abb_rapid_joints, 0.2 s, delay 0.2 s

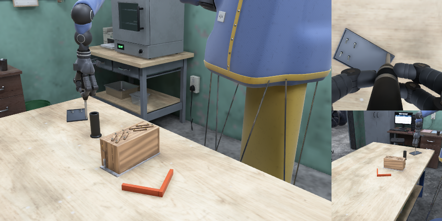R joints 108 48 -125 114 -65 -2 44, 700 -327 120, 6 -3 -100, -31 95 -4, 16, tips 0 -24 159, 15 18 158, -15 11 159. Torso joints 709. Base. Camera 939 1100 593, -39 -85 -37, -91 41 0
MoveAbsJ [108.1,48.3,-125.4,113.5,-65.2,-1.5,43.7], vmax, fine, tool0;
g_MoveTo 15.6;
Set_thumb [0.0,-23.7,158.8];
Set_index [15.2,17.9,158.4];
Set_middle [-15.2,10.8,159.3];
Set_torso [708.9];
Set_base [0.0,0.0,0.0];

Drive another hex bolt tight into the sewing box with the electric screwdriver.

MoveAbsJ [107.9,50.6,-124.1,112.8,-65.0,0.7,47.8], vmax, fine, tool0;
g_MoveTo 0.2;
Set_thumb [0.0,-12.4,154.1];
Set_index [15.2,2.0,147.5];
Set_middle [-15.2,8.0,158.9];
